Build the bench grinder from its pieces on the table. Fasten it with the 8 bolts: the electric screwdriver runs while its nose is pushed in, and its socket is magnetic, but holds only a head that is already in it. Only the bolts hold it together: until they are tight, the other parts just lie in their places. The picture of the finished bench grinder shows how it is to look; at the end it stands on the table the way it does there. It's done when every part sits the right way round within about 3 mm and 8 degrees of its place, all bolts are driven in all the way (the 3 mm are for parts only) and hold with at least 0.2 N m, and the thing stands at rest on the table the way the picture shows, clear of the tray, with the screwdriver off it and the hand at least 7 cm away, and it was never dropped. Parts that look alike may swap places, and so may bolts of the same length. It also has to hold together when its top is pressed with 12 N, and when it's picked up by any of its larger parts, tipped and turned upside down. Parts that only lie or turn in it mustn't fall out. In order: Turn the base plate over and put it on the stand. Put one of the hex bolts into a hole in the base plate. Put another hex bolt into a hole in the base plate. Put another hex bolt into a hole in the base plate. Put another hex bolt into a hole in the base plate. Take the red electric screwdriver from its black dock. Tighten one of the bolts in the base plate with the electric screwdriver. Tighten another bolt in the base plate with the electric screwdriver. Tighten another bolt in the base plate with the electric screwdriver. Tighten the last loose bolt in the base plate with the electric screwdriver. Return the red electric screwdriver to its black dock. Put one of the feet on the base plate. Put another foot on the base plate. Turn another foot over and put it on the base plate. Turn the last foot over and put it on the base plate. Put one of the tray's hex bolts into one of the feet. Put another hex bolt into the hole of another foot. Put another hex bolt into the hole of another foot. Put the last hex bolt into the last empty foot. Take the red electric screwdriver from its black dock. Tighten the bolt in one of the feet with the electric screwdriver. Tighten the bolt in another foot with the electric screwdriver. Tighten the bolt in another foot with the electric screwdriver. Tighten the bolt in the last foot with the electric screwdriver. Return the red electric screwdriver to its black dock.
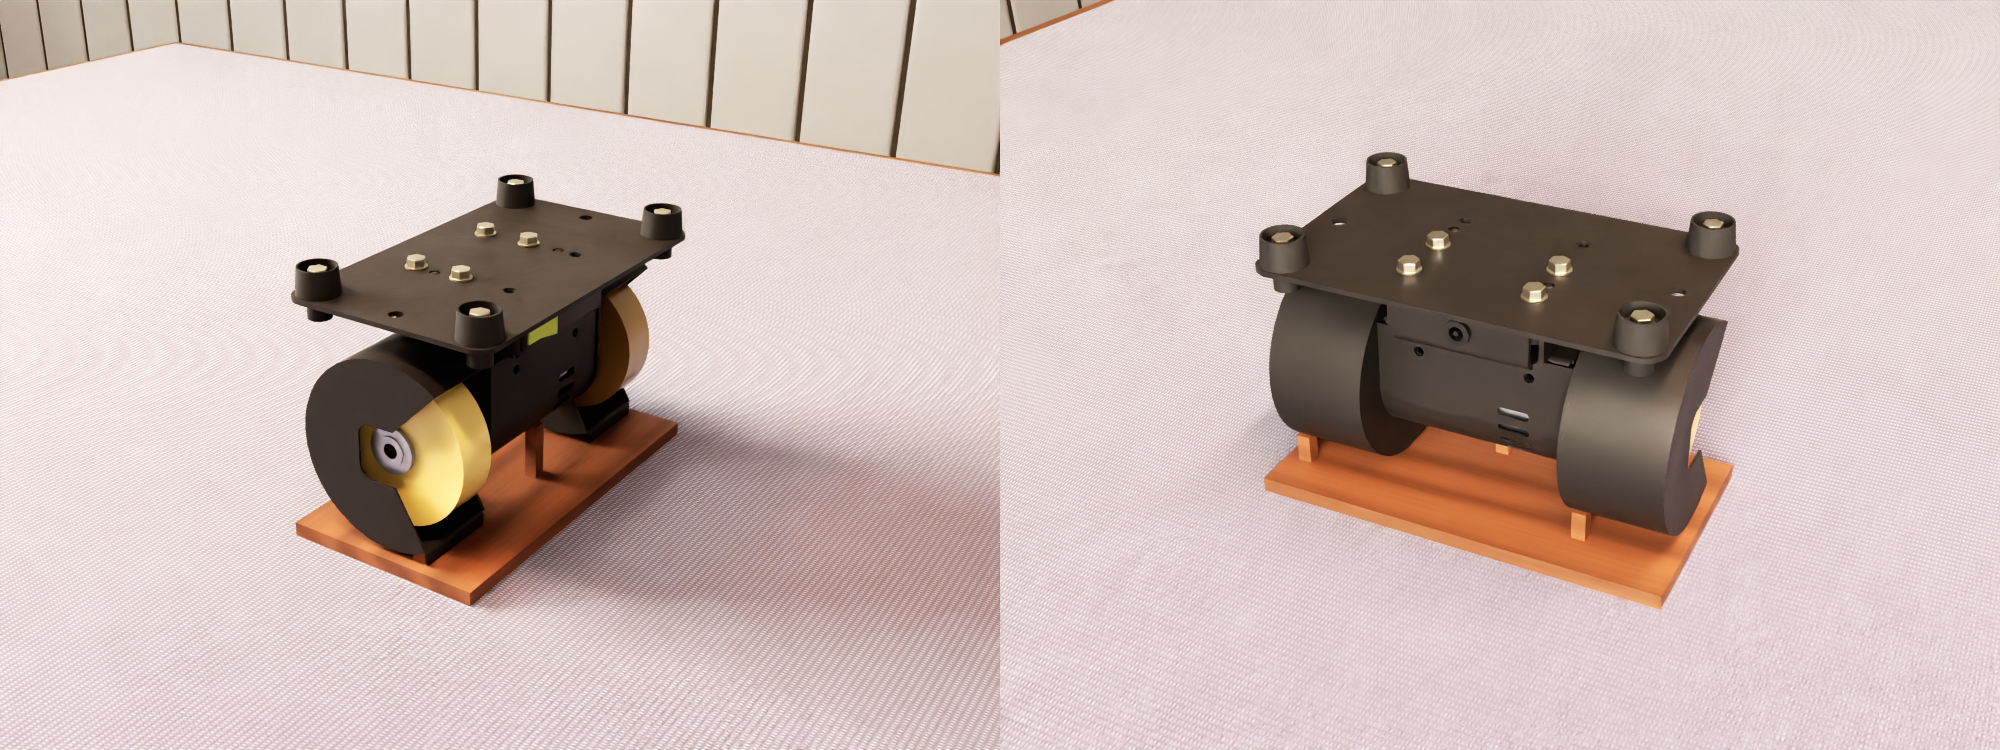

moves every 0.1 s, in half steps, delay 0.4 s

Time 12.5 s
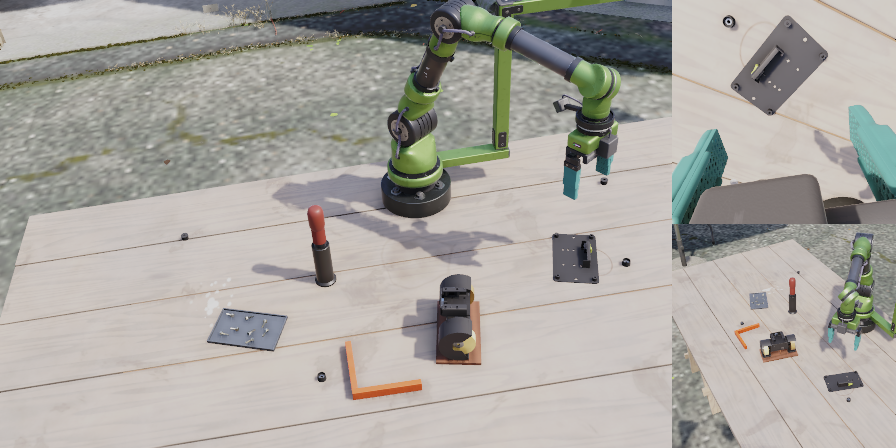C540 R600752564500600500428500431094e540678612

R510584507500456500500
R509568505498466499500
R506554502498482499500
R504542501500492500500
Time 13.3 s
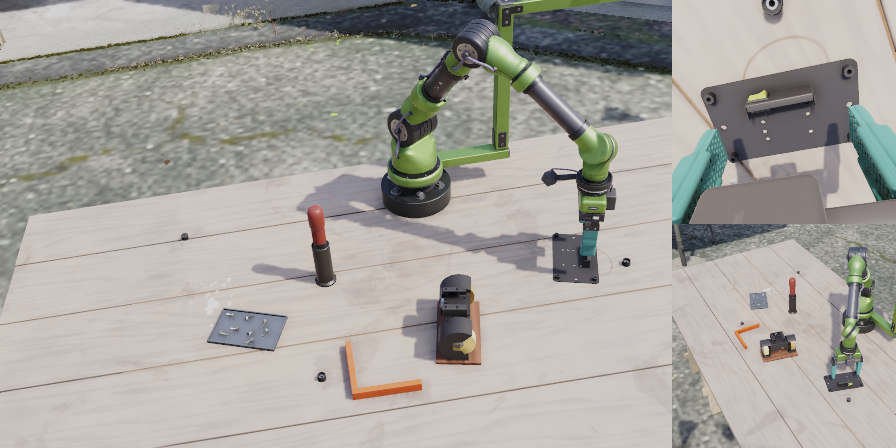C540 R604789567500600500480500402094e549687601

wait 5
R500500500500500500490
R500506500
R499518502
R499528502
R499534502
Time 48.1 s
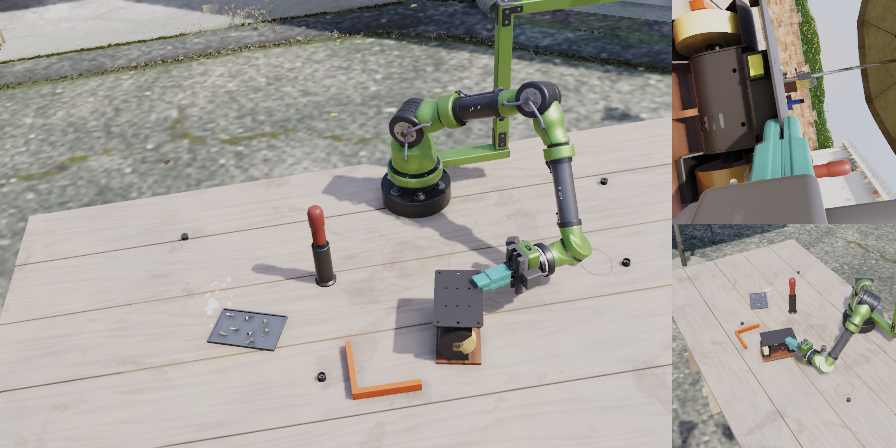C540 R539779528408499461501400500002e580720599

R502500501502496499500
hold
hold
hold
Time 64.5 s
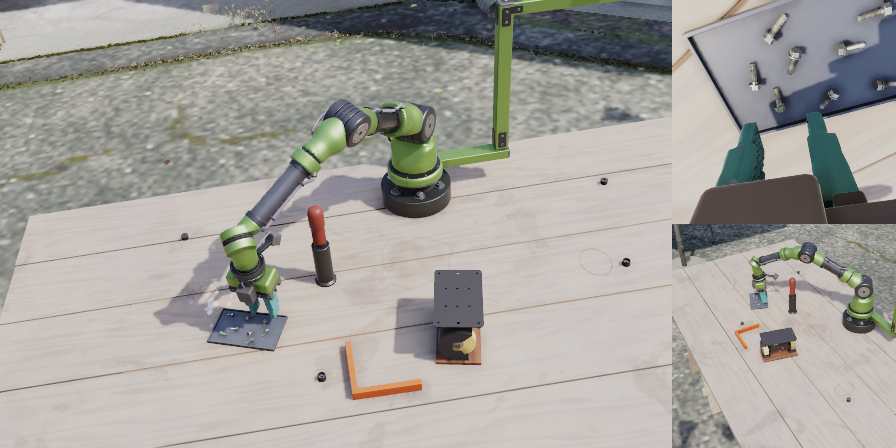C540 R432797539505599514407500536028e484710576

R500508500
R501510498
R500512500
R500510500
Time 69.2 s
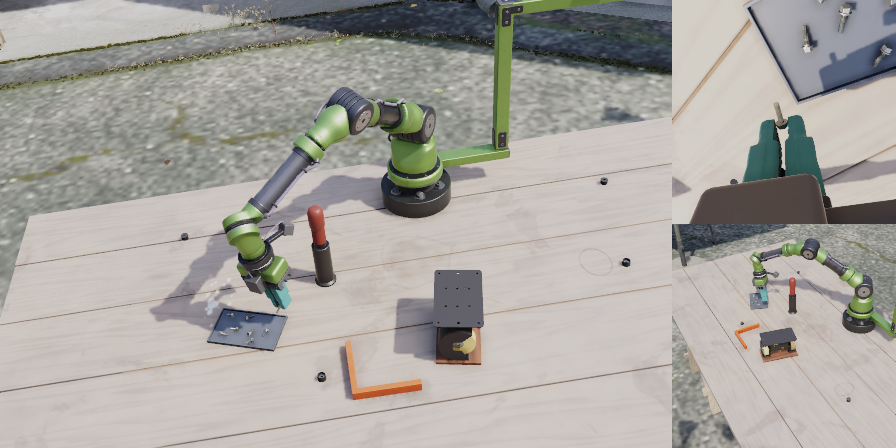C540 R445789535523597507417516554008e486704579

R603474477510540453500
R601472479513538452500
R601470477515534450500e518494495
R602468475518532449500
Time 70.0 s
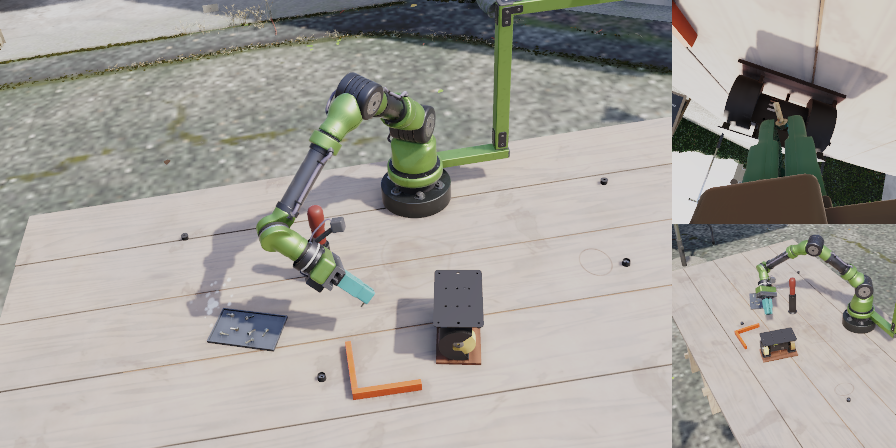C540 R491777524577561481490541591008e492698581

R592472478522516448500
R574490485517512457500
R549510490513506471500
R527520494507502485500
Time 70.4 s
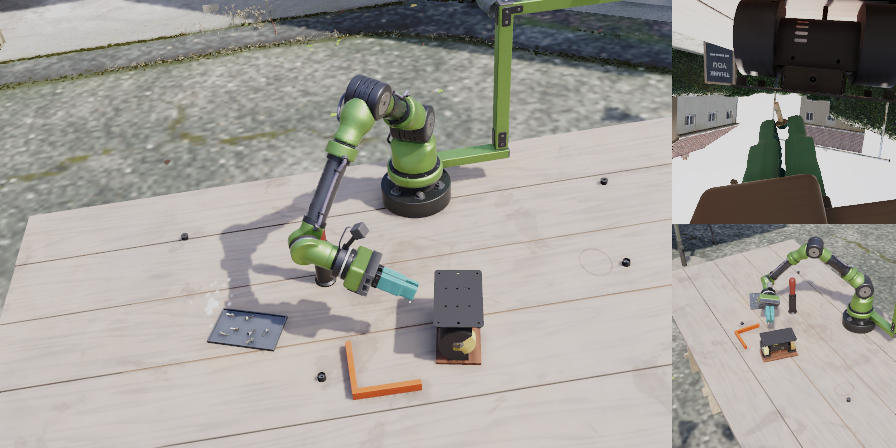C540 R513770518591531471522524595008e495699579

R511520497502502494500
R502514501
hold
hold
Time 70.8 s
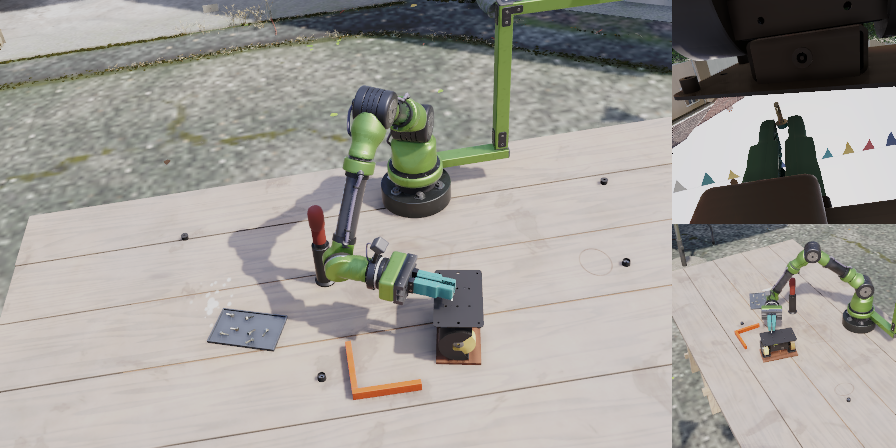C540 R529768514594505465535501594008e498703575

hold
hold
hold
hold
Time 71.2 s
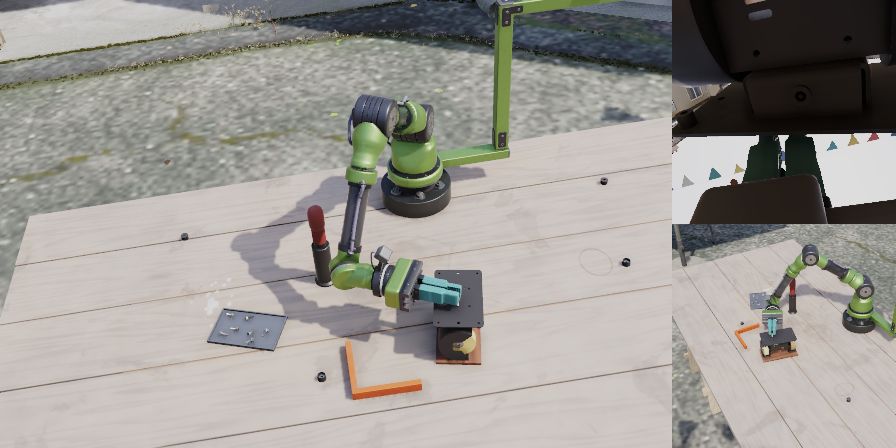C540 R531771514593503464536500593008e498705573

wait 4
R499502502
hold
R499504502
R500506500
R500506500
R498506499
R498506499
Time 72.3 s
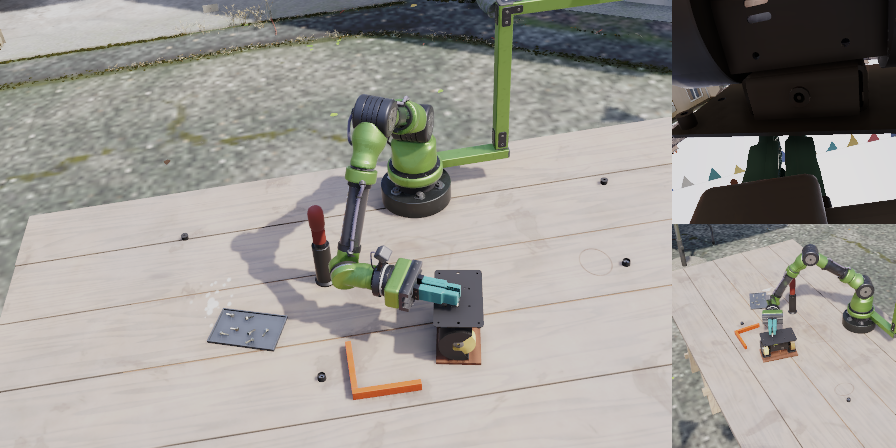C540 R530771514593503464536500593008e498705573

R500500500
hold
hold
hold
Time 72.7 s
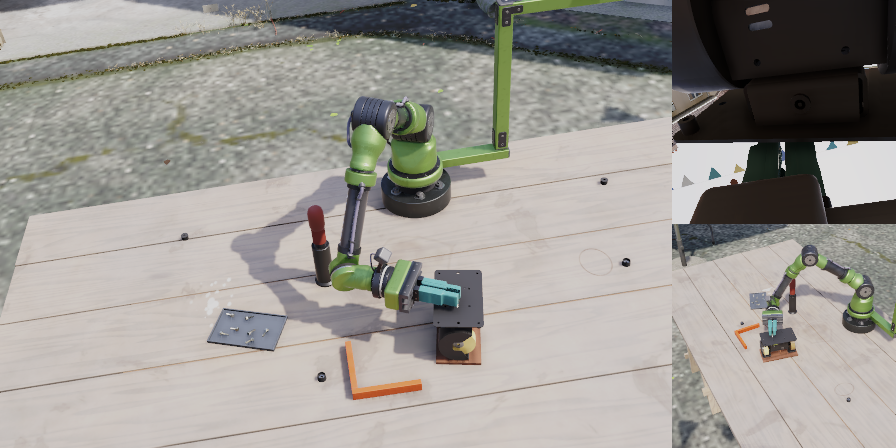C540 R530772514594502465535500594008e497706573

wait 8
R501502498
R501504498
R502504501
R499504502
hold
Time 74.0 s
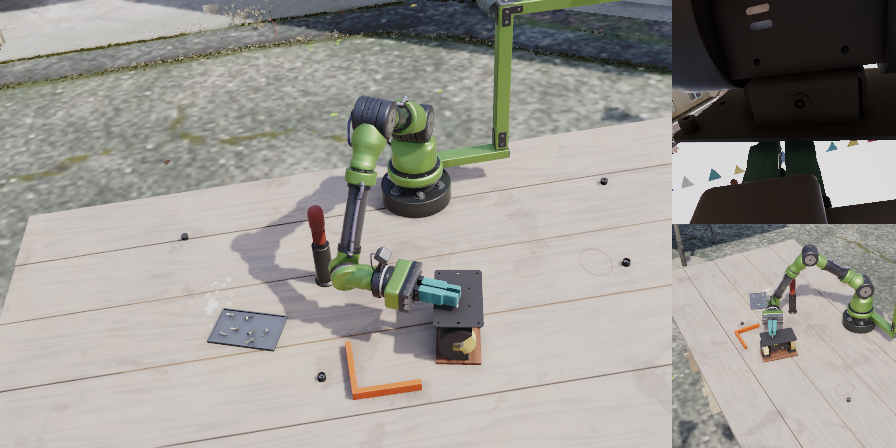C540 R530772514593503464536500593008e497706573

R499502504
R497502503
hold
R497502497
hold
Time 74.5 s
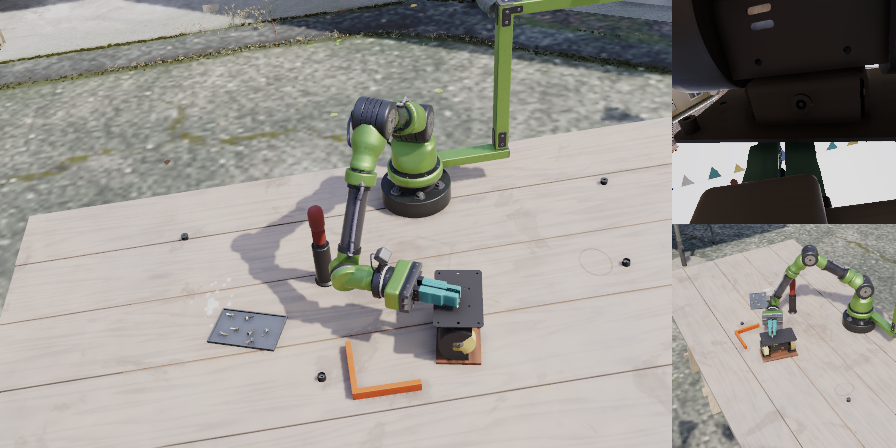C540 R530772514593502464536500593008e497706573

R497500497499500502500
R497500495
R499502496
hold
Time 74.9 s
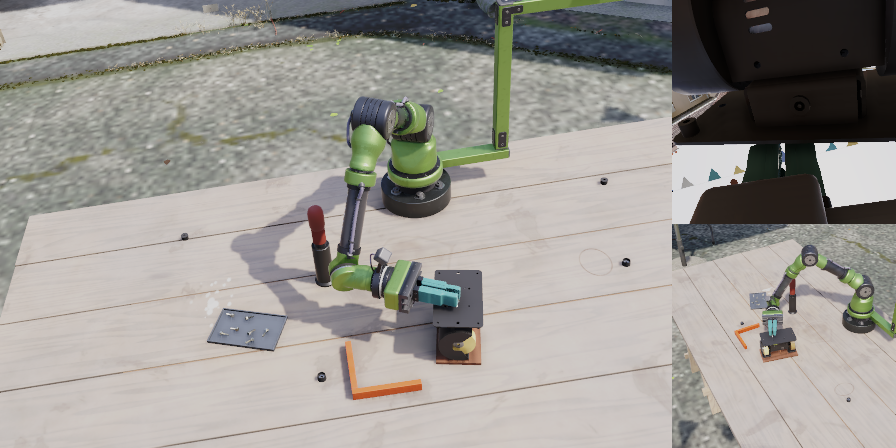C540 R530772514594503465535499594008e497706573

R501500496
hold
R501498498
hold
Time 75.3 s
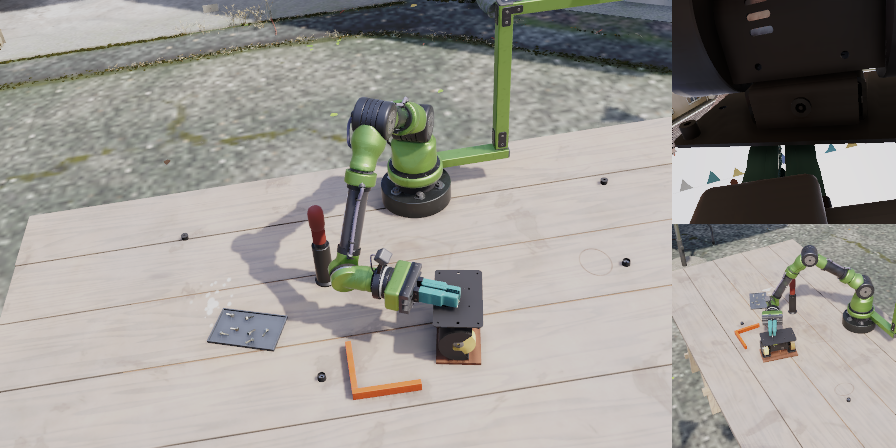C540 R530772514594504466534499594008e497706573

R502500501
R499500502
R499502502
R498502499
R499502498
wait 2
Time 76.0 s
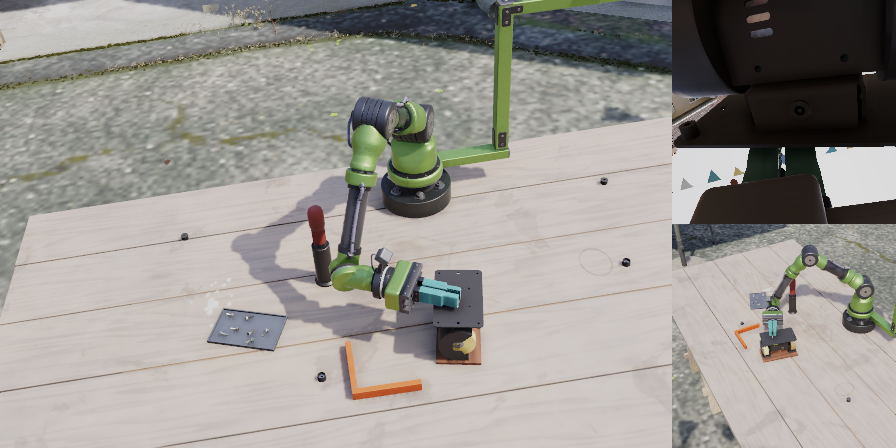C540 R530773514594504465535500594008e497706573

hold
hold
Re465500512
hold
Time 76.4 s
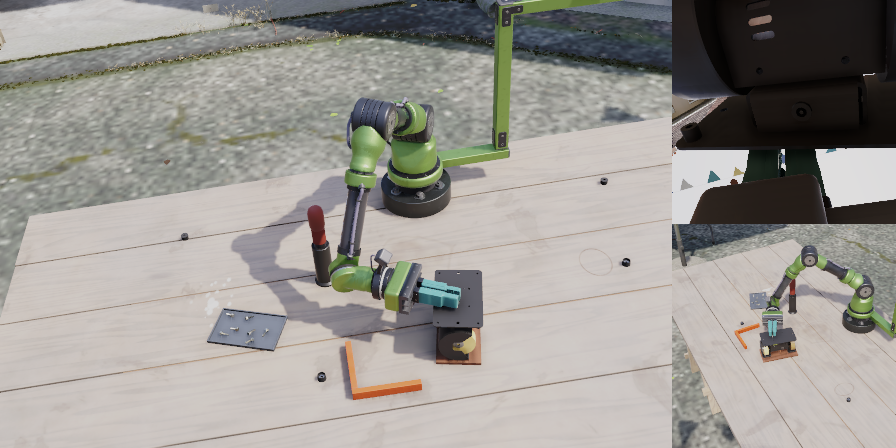C540 R530773514594504465535500594008e497706572

hold
hold
hold
hold
hold
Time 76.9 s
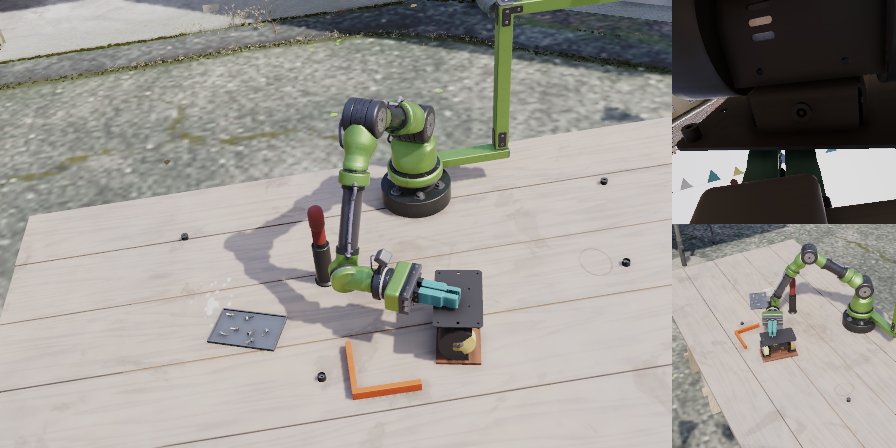C540 R530773514594504465535500594008e493706574

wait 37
R501502498
hold
R500504500
R500504500
R502504501500500500515
R502502501500500500508
hold
hold
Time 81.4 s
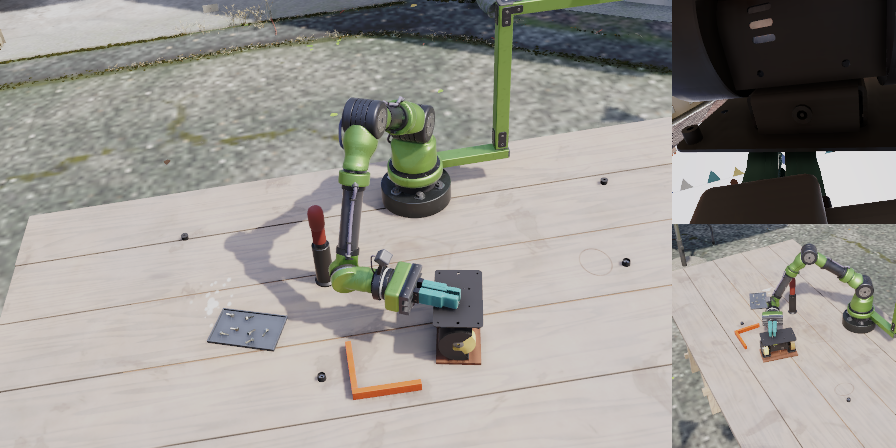C540 R530773514594504465535500594008e493706574

hold
hold
R500496500
R498484499
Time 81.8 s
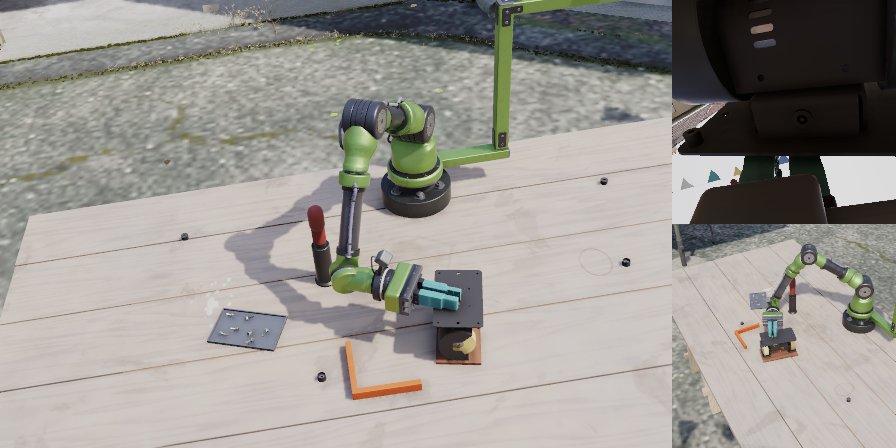C540 R530774514594504465535500594020e493707574

R498468499
R493446502501500502500
R480444504504500507500
R452472506507500517500
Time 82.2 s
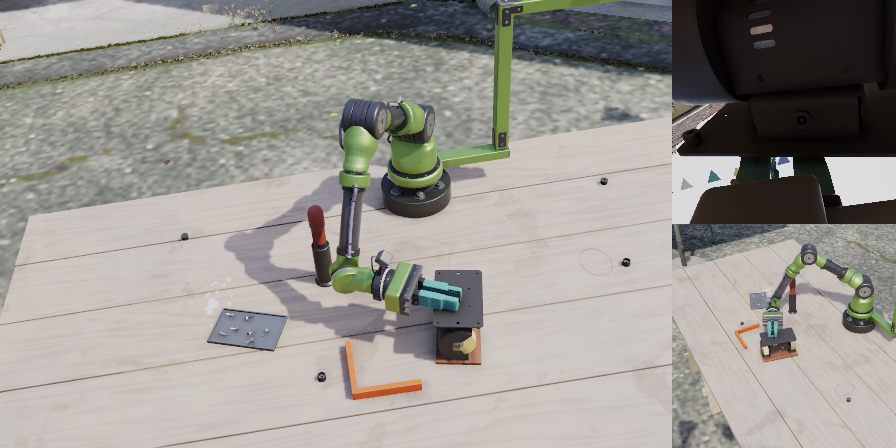C540 R531774514594504465535500594016e493707574

R426504509510500528500
R407520511512500535500
R396526512514500538530
R391530513515500538500
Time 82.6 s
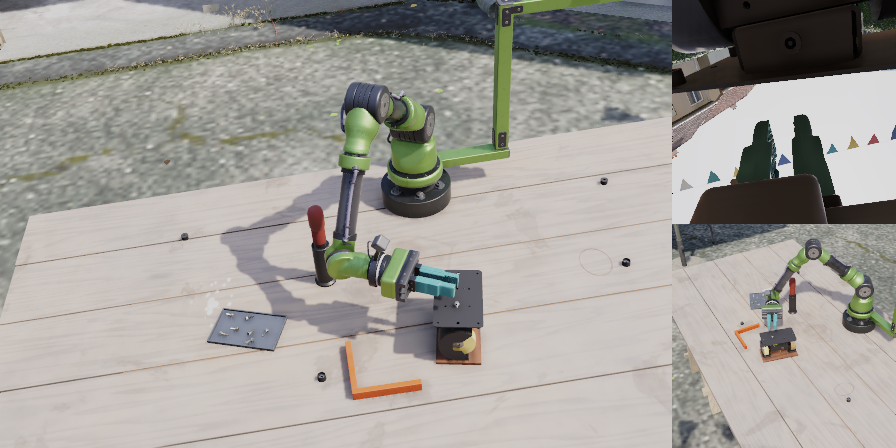C540 R528764514593506465535500594016e495699579

R391530513515500540500
R393532513515500540500
R393532515515500540500
R390528517515502540500
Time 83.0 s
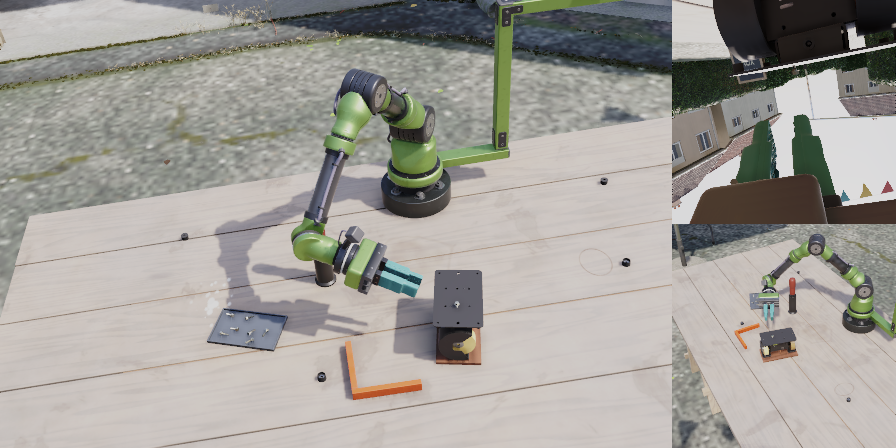C540 R509767517589532467535500593016e493696583

R389526514515502540500
R389530514515500540500
R391530515515500540500
R391528515515502540500
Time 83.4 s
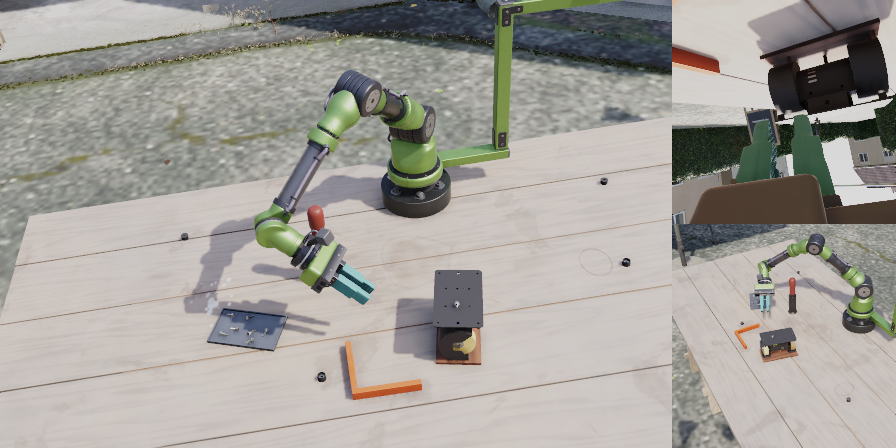C540 R485774521574561472536499593022e490698583

R389526514513502540500
R386526515513500540500
R386524515515500540500
R387526514513500540500
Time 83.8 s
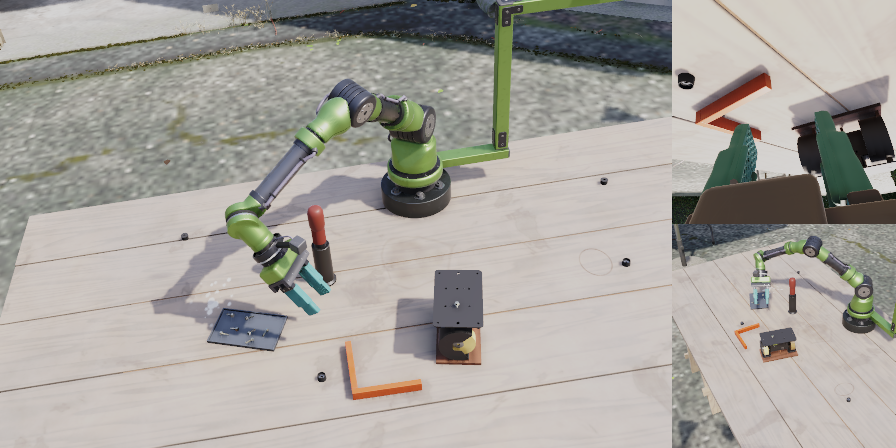C540 R460780524552583481537499593046e486702581

R400532511510502535500
R428542509509502526500
R458546506505500516500
R482540503
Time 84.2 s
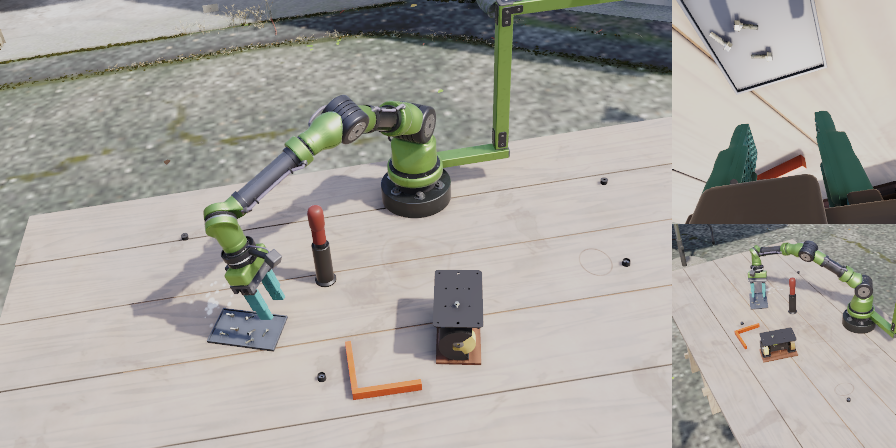C540 R435785528525596491537499593046e482710577

R496528499499500502500
R501514498
hold
R502500501
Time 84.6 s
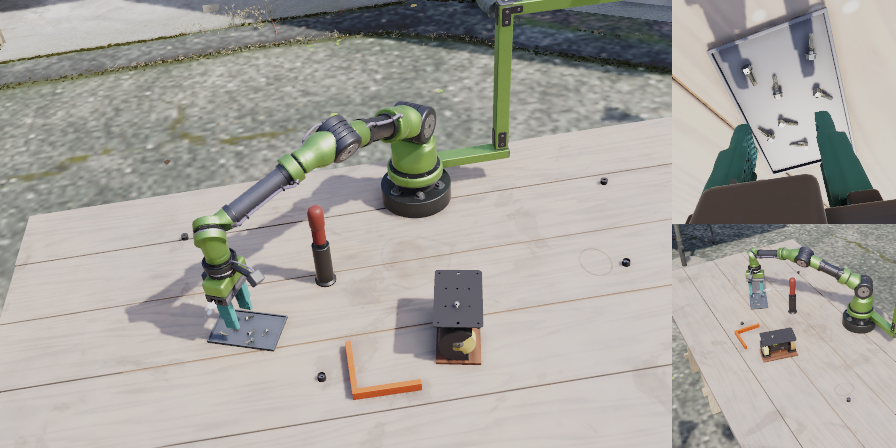C540 R419794531506600498538499592046e478718575

hold
R500500500
hold
hold
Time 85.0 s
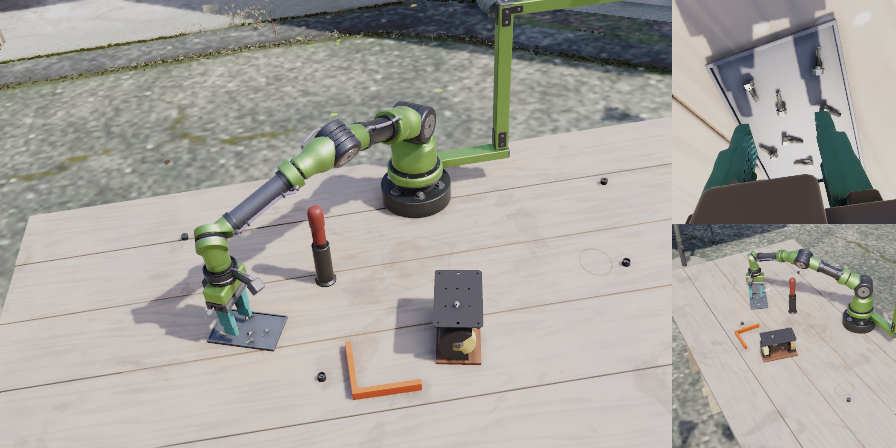C540 R418797531505600498538500592046e478720574

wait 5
R500500500500500500472
R500502500
R501504498
R502506499500502500500
R502510499
R501510498500502500500
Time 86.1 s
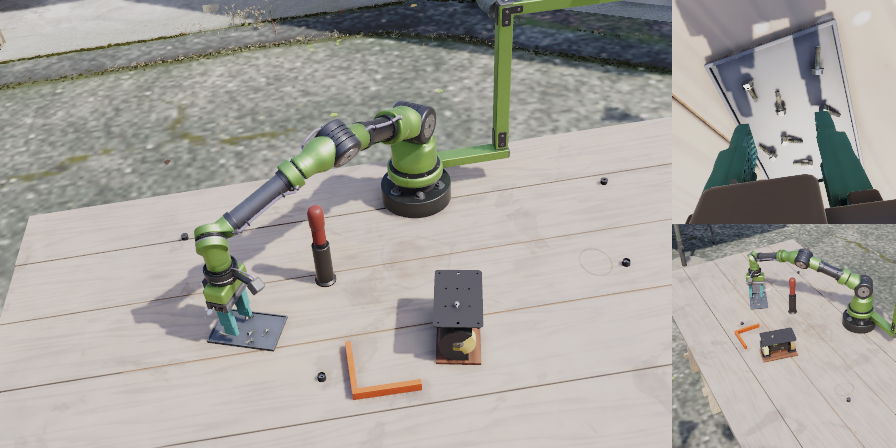C540 R418797531505600498538500592046e478719574

R501508498500502500500
R501506498
R502510501
R502512501
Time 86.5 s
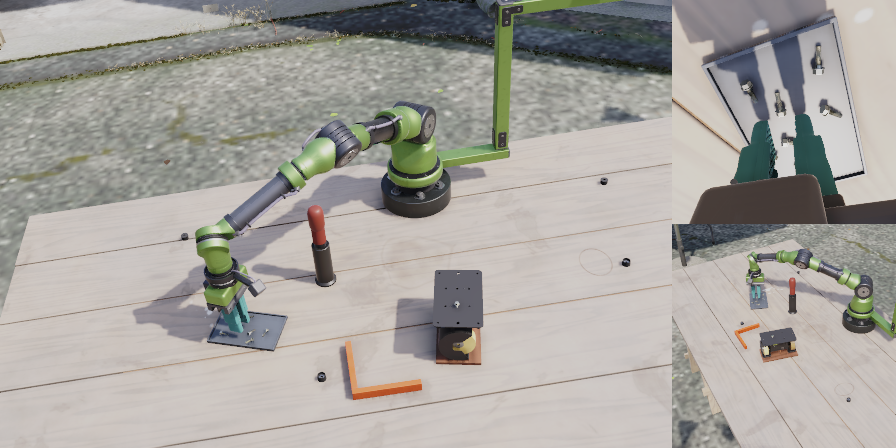C540 R419799531505600498539500592018e478720574

R500512500
R498510499
R498506501
R500504500
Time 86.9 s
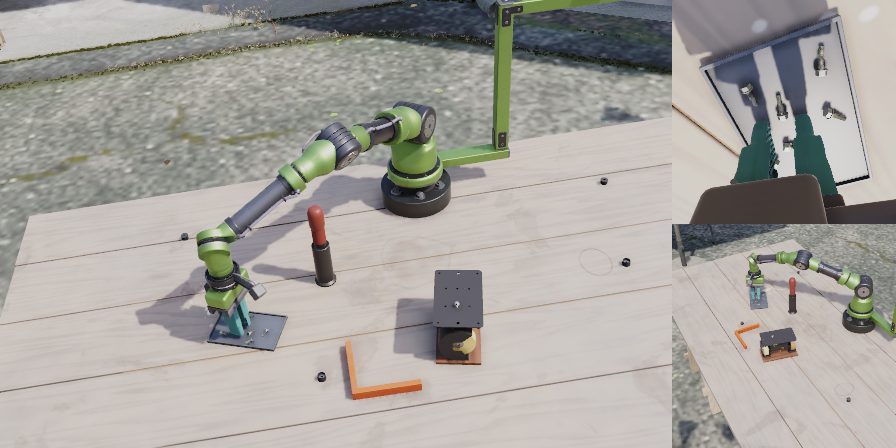C540 R419801530505600498540500592018e478721573

hold
R500502500
R500502500500500500482
hold
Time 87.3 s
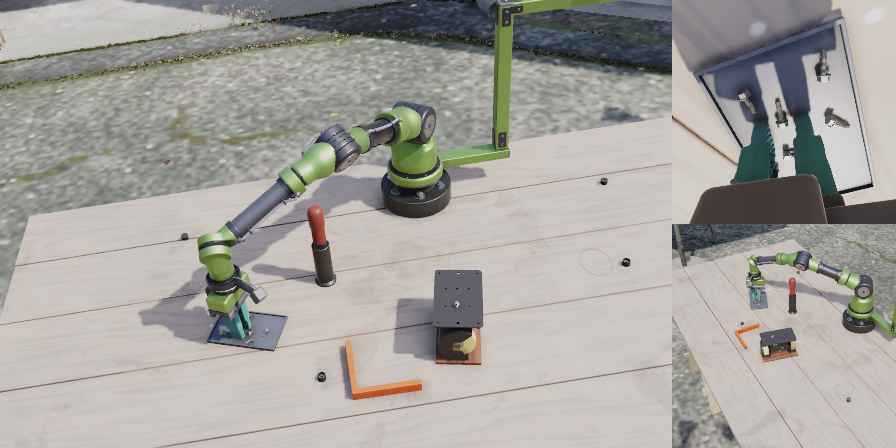C540 R419803530505600498540500592018e478722573

hold
hold
hold
hold
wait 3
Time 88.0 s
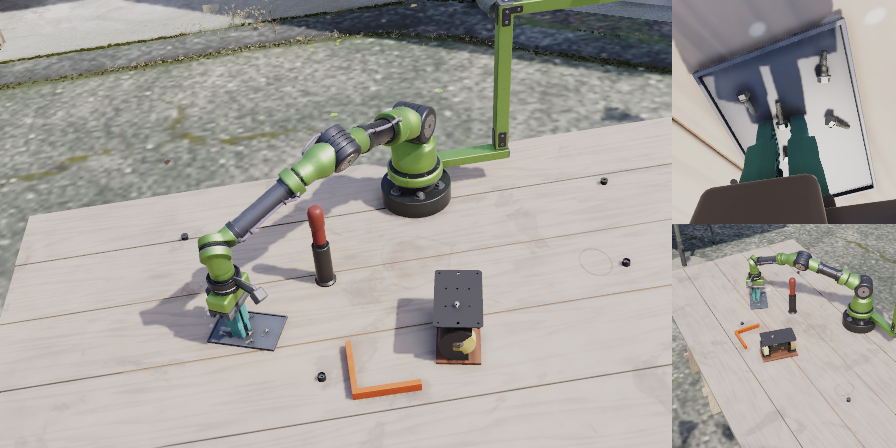C540 R419803530505600498540500592009e478722573

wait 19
R500500500
R500486500
R504468499
R518448497497500495500
R539442497496500486500
R567450491493498475500
R594466487492496466500
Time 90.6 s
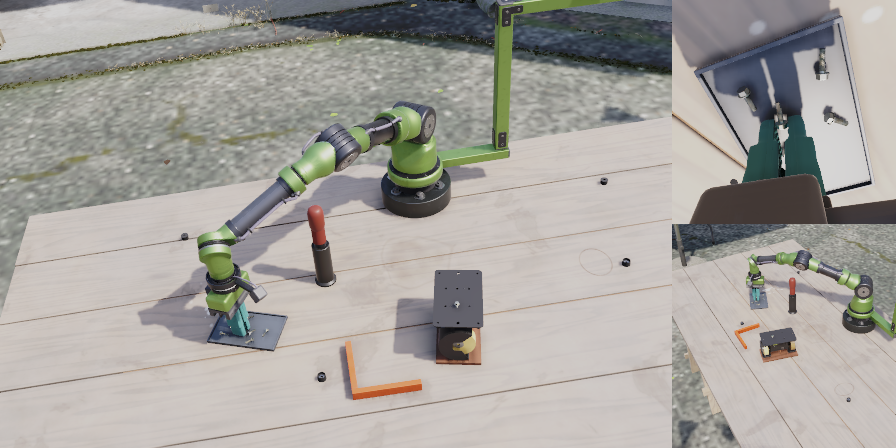C540 R419801530505600498540500592008e478721573

R611476486489496461500e522468509
R617478486488496459500
R615474485488496459500
R614472483488496459500
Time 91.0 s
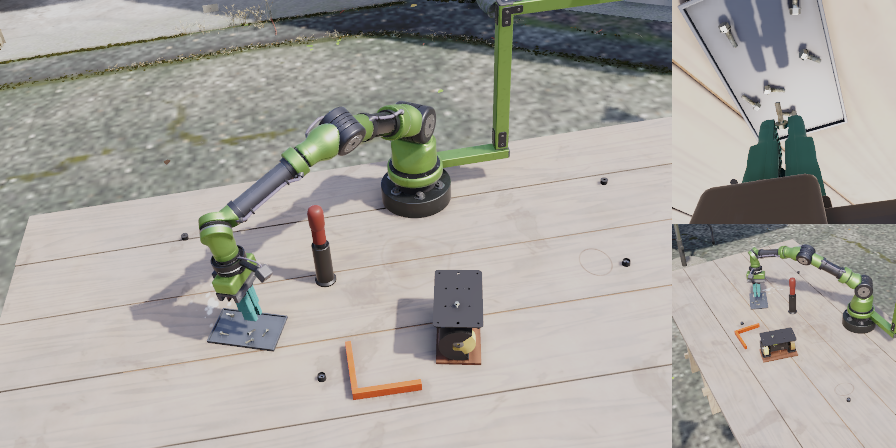C540 R430790529518598493539499592008e481714576

R614470483488498459500
R612468482487498460500
R610470481485496460500
R610474481486496458500
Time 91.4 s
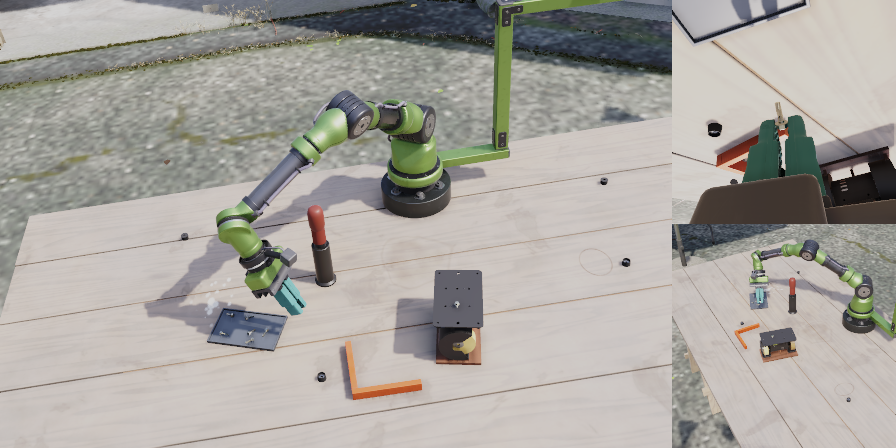C540 R455784525546587485536497593008e485706578

R608472483485498460500
R608470483487498460500
R610468483487498460500
R611468486485498460500
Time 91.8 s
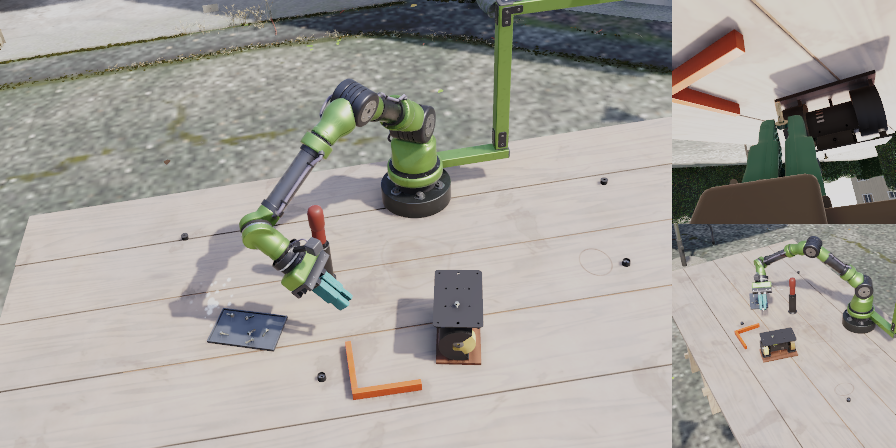C540 R479778521570568478533497594008e488701580

R609468487485498460500
R602470487486500462500
R578488491490500472500
R550508494493500481500
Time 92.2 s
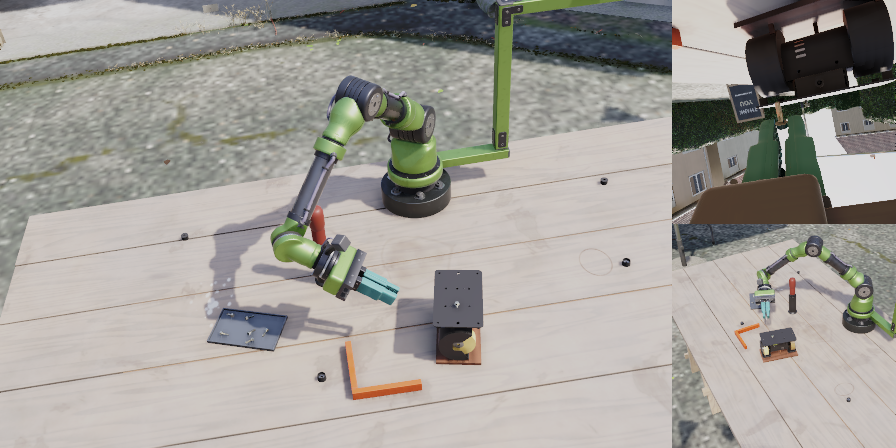C540 R504771517587541473531498595008e491699581

R526520497497500491500
R509522499
R501514498
R498506499500500500500
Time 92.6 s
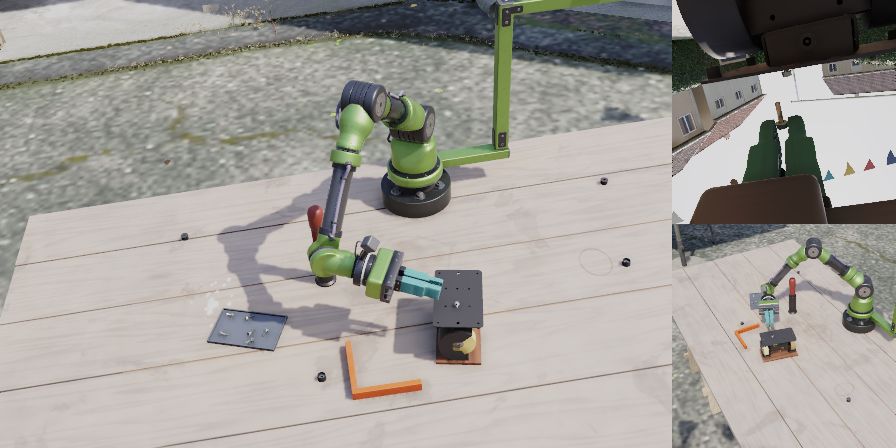C540 R522767514594518471530500595008e493700579

hold
hold
hold
hold
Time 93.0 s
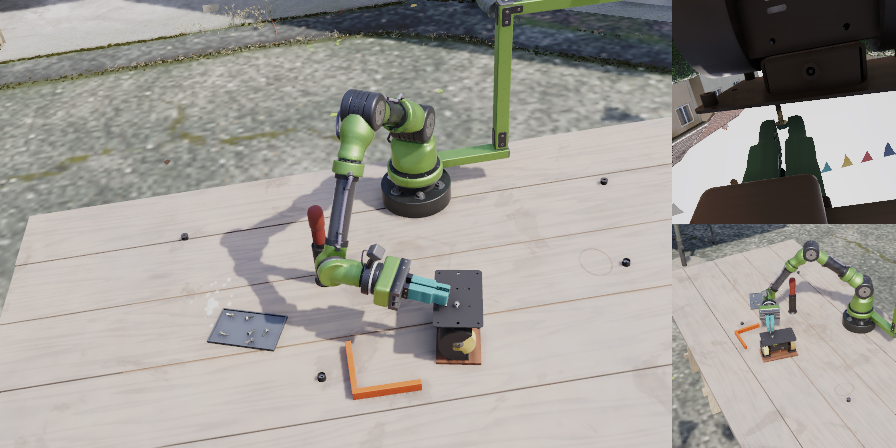C540 R525770514595513470530500595008e492703577

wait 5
R499502502
R501504504
R501506502
R500508500
R500508500
hold
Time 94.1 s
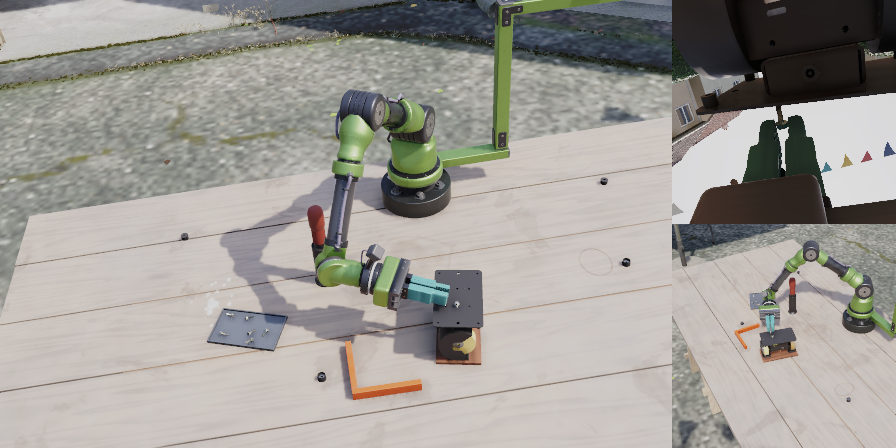C540 R525771514595513470530500595008e492704577

R500506500
R500506500
R500506500
R500506500
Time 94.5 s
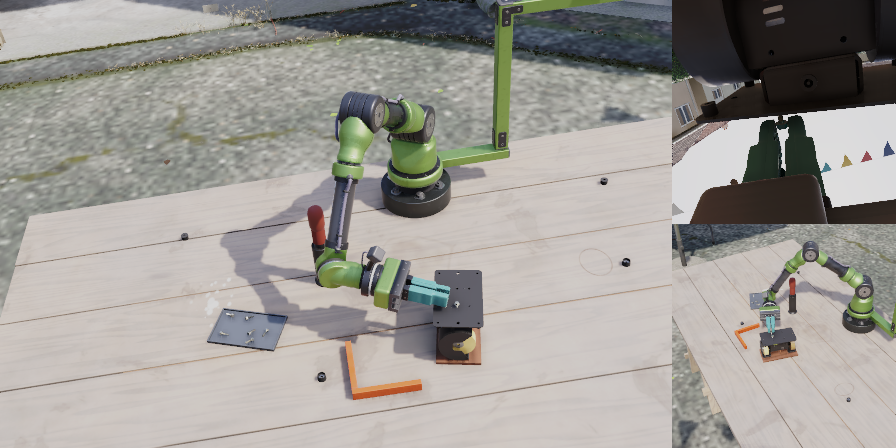C540 R525772514595513471530500595008e492704576

R499506502
hold
R500502500
hold
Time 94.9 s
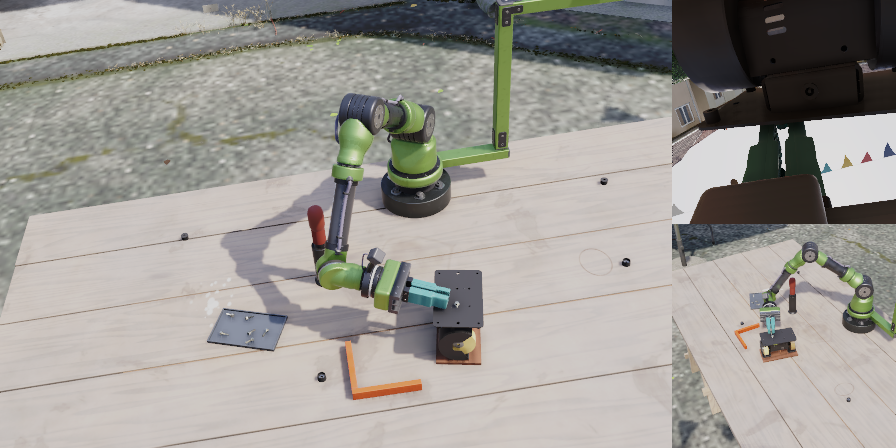C540 R525773514595513470530500595008e491705576

hold
hold
hold
hold
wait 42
